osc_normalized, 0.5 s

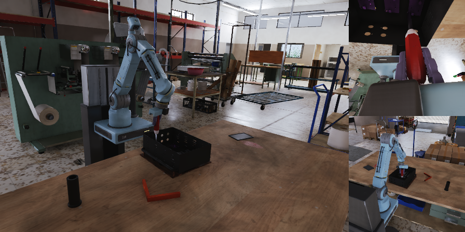R 460 -9 186, -20 -6 -98, 25 -97 0, 27. Base. Camera 1338 -778 559, -67 69 -28, 70 71 4

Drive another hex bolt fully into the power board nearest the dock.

[0.001, 0.000, -0.005, 0.000, 0.000, 0.000, 0.99, 0.000, 0.000, 0.000]
